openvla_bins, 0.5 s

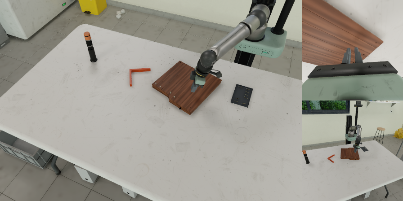R 230 -65 1347, -19 61 77, -10 77 -63, 12. Base. Camera 1849, -3 -63 -77

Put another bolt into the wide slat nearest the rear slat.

196 119 130 117 195 108 28 128 128 128
